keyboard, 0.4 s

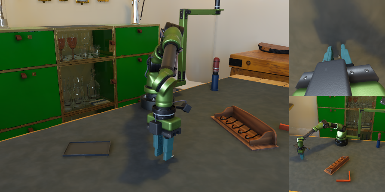R 56 411 758, 0 100 0, -70 0 71, 26. Camera 443, 0 29 96, 100 0 0

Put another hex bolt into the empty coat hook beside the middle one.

> d4 w4 x7
